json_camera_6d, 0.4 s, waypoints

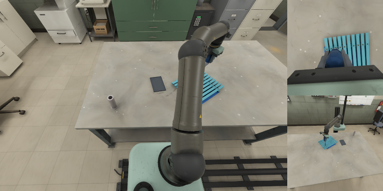R 462 -257 791, 22 45 87, 50 71 -50, 33. Base. Camera 674, 0 -57 -82
{"arm": {"position": [0.462, -0.257, 0.791], "rotation": [0.835, -0.546, 0.067, 0.503, 0.708, -0.495], "gripper": 0.033}, "base": [0.000, 0.000, 0.000]}

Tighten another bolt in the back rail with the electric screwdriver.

{"arm": {"position": [0.462, -0.255, 0.794], "rotation": [0.834, -0.547, 0.069, 0.505, 0.710, -0.491], "gripper": 0.024}, "base": [0.000, 0.001, 0.000]}
